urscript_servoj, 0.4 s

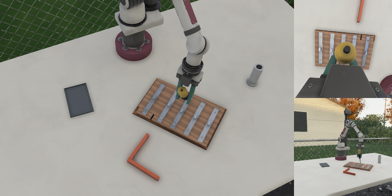R joints -8 29 104 -27 50 60, 419 21 127, 11 -16 -98, -81 -58 1, 32. Camera 942 -368 1071, -51 23 -83, 42 91 0
servoj([-0.1471, 0.5148, 1.8126, -0.4795, 0.8707, 1.0510])
rq_move(152)

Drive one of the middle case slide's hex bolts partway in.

servoj([-0.1261, 0.5237, 1.7996, -0.4371, 0.8787, 0.9939])
rq_move(255)
